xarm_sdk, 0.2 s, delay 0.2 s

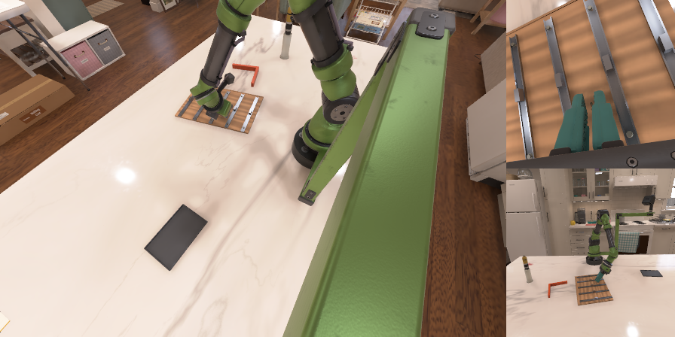R 374 22 33, 21 -53 -82, -98 -9 -19, 11. Camera 12 442 530, 24 -44 -87, -88 -48 0
arm.set_servo_cartesian([374.0, 22.4, 32.6, -166.8, -32.1, -92.0])
arm.set_gripper_position(100)

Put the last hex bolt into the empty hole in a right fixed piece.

arm.set_servo_cartesian([374.3, 31.4, 33.9, -178.6, -49.1, -80.0])
arm.set_gripper_position(199)
